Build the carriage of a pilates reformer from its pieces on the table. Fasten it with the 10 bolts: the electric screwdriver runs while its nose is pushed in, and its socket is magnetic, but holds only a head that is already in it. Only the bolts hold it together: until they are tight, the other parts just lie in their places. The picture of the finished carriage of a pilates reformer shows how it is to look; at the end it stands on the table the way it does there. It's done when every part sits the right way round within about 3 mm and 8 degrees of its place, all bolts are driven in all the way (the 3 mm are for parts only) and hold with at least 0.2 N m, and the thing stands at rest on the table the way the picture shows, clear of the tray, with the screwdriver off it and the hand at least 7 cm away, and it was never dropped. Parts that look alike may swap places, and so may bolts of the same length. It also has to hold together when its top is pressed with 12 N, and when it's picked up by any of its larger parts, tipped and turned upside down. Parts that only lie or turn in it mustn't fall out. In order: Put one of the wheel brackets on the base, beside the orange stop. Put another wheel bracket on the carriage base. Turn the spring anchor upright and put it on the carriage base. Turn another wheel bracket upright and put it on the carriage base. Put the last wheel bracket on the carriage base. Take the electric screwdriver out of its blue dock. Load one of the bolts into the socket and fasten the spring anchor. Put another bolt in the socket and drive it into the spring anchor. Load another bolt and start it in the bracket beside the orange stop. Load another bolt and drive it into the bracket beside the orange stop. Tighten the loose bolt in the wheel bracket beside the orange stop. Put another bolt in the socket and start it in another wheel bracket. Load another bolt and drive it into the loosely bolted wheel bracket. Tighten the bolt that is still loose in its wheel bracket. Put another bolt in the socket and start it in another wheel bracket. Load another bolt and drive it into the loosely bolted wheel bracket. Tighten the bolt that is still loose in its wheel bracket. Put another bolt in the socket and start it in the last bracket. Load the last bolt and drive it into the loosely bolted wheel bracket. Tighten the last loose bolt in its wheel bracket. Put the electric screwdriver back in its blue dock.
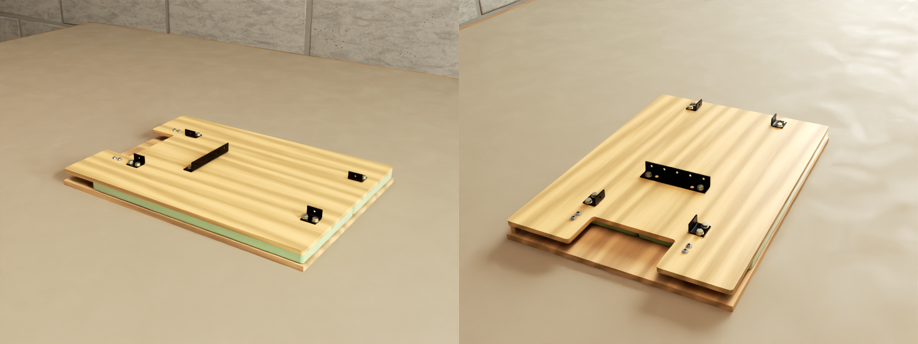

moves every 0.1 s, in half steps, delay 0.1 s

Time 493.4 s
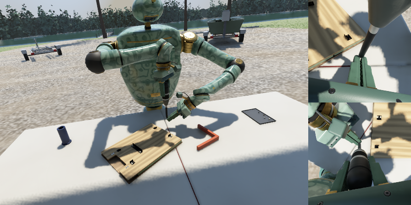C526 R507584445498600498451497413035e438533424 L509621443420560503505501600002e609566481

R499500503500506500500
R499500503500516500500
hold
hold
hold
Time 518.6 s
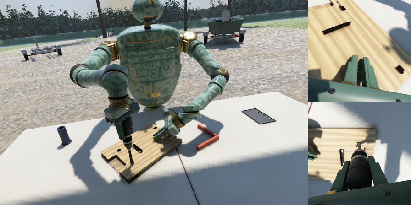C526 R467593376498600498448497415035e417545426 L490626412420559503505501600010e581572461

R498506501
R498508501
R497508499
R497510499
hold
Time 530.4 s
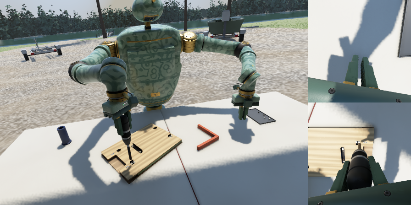C526 R466588376498600498448497415035e417542426 L606622433498600499599502486008e625547503

L589502516476544507500
L589502519476544510500
L587500520476544510500
L579500518478540511500
L568500512483534510500
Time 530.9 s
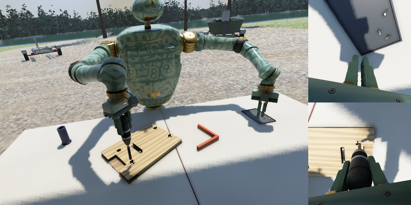C526 R466587376498600498448497415035e417542426 L631623437485597480584502446008e628543517

L546500507490524506500
L526500505493514504500
L512500504497508502500
hold
hold
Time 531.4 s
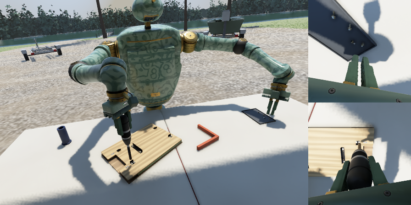C526 R466587376498600498448497415035e417542426 L642623439474593475572501430008e628545516

hold
hold
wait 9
L498504501
L500510500
L501518502
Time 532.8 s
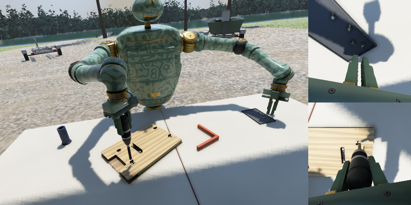C526 R466587376498600498448497415035e417542426 L642624439474593475571501430008e628545516

L501524502500502500500
L498524501
L500522500
L500516500
L500510500
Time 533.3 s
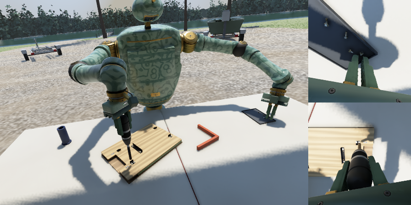C526 R466588376498600498448497415035e417542426 L643630439473593475571501429008e627548514

hold
L499502503
hold
hold
L500500500
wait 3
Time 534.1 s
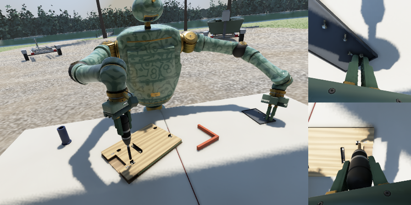C526 R466587376498600498448497415035e417542426 L642631439474593475571501429008e627549513

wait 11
L500500500500500500497
hold
L498500501500500500505
hold
L501500502500500500497
hold
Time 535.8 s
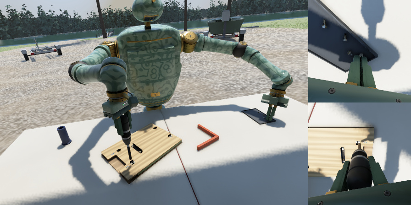C526 R466587376498600498448497415035e417542426 L642631439474593475571501429003e627549513

hold
L498500501500500500508
hold
hold
hold
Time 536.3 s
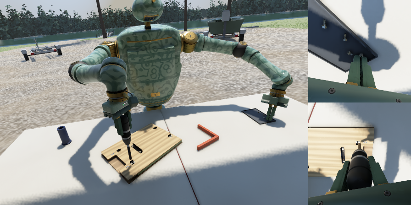C526 R466587376498600498448497415035e417542426 L642631439474593475571501429002e627549513

hold
hold
hold
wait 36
L500498500500500500490
L498492501
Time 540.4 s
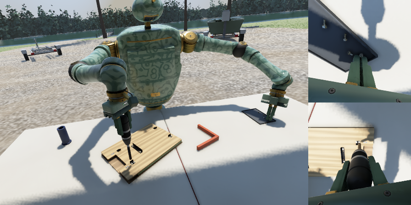C526 R466587376498600498448497415035e417542426 L642631439474593476571501429003e627549513

L498482501
L496472500499498498500
L484472500502490496500
L468474501509482495500
L447480502514472492500
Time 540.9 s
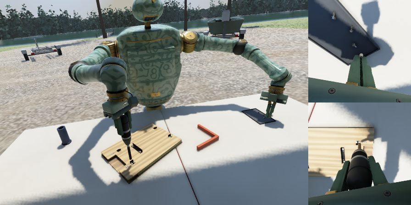C526 R466587376498600498448497415035e417542426 L640626439477594476574501433002e628546516

L429490503516462488500
R501496506500502500500 L419498505521456488500
R504494511 L412498504524454490500e499502475
R510494524500504500500 L410500505527452491500
R518492541500508500500 L411498507528450492500
